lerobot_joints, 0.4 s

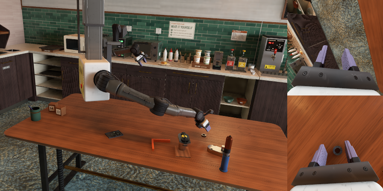R joints 69 36 -84 48 -97 33 0, 763 -374 73, 64 14 -76, 21 -98 -1, 52. L joints 101 70 -81 114 71 -87 -33, 528 402 398, 56 15 -82, -79 -21 -58, 43. Torso joints 311. Base. Camera -276 -1739 867, 34 88 -33, 94 -34 6
{"right_j1.pos": 69.2, "right_j2.pos": 36.4, "right_j3.pos": -84.4, "right_j4.pos": 47.8, "right_j5.pos": -97.3, "right_j6.pos": 32.7, "right_j7.pos": -0.4, "right_grip.pos": 55, "left_j1.pos": 101.0, "left_j2.pos": 70.3, "left_j3.pos": -81.2, "left_j4.pos": 114.0, "left_j5.pos": 71.3, "left_j6.pos": -87.4, "left_j7.pos": -32.8, "left_grip.pos": 45, "t1.pos": 311.5, "forward.pos": 0.0, "left.pos": 0.0, "turn_left.pos": 0.0}

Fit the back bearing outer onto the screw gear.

{"right_j1.pos": 66.9, "right_j2.pos": 33.3, "right_j3.pos": -84.6, "right_j4.pos": 42.7, "right_j5.pos": -98.7, "right_j6.pos": 29.1, "right_j7.pos": 1.6, "right_grip.pos": 55, "left_j1.pos": 101.0, "left_j2.pos": 70.3, "left_j3.pos": -81.2, "left_j4.pos": 114.0, "left_j5.pos": 71.3, "left_j6.pos": -87.4, "left_j7.pos": -32.9, "left_grip.pos": 45, "t1.pos": 311.5, "forward.pos": -0.1, "left.pos": 0.1, "turn_left.pos": 0.0}
